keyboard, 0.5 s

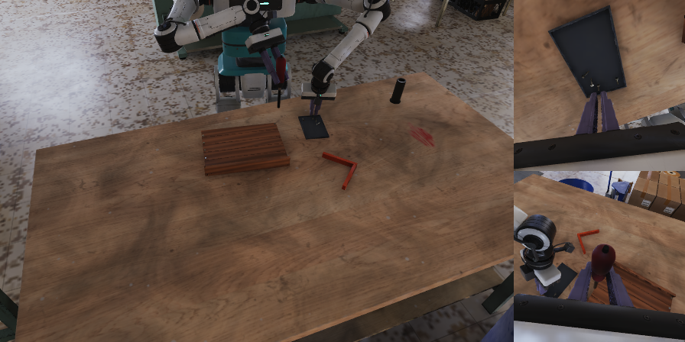R 87 669 1137, 40 71 -58, -82 0 -57, 29. L 242 898 1262, 2 93 37, -100 0 6, 8. Base. Camera 1693, 0 70 71, 100 0 0

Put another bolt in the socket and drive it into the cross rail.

R> x28 L> a1 f16
